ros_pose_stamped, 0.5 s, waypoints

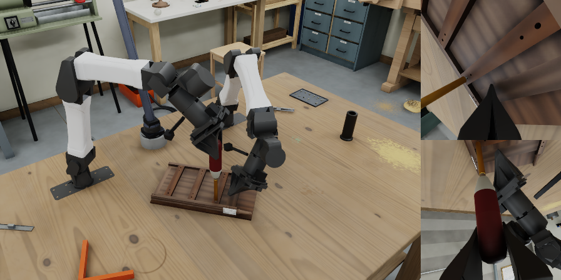R 416 -12 208, 55 43 -71, -63 78 -1, 35. L 416 39 31, 6 -58 -81, 22 80 -56, 0. Camera 1027 -464 782, -67 47 -58, 59 81 -2
right_pose: {position: {x: 0.4158, y: -0.0118, z: 0.2083}, orientation: {x: -0.311, y: 0.872, z: 0.122, w: 0.359}}
right_gripper: {position: 0.0351}
left_pose: {position: {x: 0.4164, y: 0.0393, z: 0.0314}, orientation: {x: 0.095, y: 0.947, z: -0.302, w: 0.060}}
left_gripper: {position: 0.0000}

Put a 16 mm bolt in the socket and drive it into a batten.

right_pose: {position: {x: 0.4159, y: -0.0118, z: 0.2067}, orientation: {x: -0.305, y: 0.872, z: 0.125, w: 0.362}}
right_gripper: {position: 0.0302}
left_pose: {position: {x: 0.4163, y: 0.0391, z: 0.0316}, orientation: {x: 0.097, y: 0.946, z: -0.304, w: 0.064}}
